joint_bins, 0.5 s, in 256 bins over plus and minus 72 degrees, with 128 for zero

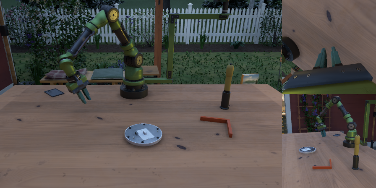R joints 37 30 -13 106 -13 79 61, 237 -237 69, -21 30 -93, 63 -68 -36, 19. Camera 1311 31 539, -92 1 -38, 1 100 0

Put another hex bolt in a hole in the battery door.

135 131 117 126 133 128 147 51
